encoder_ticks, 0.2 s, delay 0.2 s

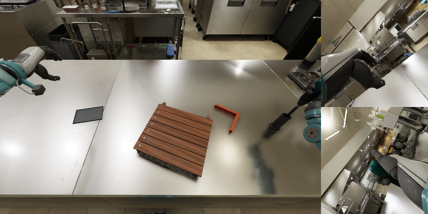R joints 18 55 -15 69 -114 -33 -85, 588 -569 274, 83 40 39, 42 -90 2, 0, tips 67 96 78, 20 29 78, 5 25 64. L joints 38 73 -28 117 21 -40 59, 589 378 317, 64 0 -77, -77 0 -64, 56, tips 15 -11 124, 21 -82 125, 5 -82 126. Torso joints 297. Base. Head 0 48. Camera 151 0 590, 67 0 -74, 0 -100 0
2257,2672,1873,2827,750,1671,1083,0,67,96,78,20,29,78,5,25,64,2478,2882,1728,3379,2287,1588,2715,56,15,-11,124,21,-82,125,5,-82,126,297,0,0,2048,2047,2595

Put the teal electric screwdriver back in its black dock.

2315,2628,1784,2695,675,1589,1167,0,65,96,80,21,29,69,5,29,60,2477,2883,1729,3379,2287,1589,2717,57,15,-11,124,21,-83,125,5,-83,126,297,0,0,2048,2047,2595
